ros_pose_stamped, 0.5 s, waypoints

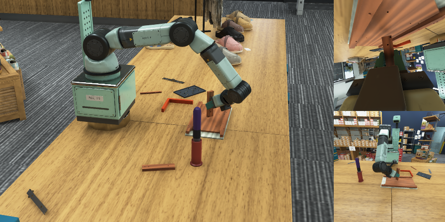R 465 74 93, -57 59 -58, -72 -69 0, 27. Camera 688 -1697 901, -21 88 -43, 97 23 -1
pose: {position: {x: 0.4654, y: 0.0742, z: 0.0929}, orientation: {x: -0.817, y: 0.350, z: 0.422, w: 0.179}}
gripper: {position: 0.0271}

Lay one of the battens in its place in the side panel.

pose: {position: {x: 0.4668, y: 0.0754, z: 0.0841}, orientation: {x: -0.817, y: 0.347, z: 0.424, w: 0.180}}
gripper: {position: 0.0000}
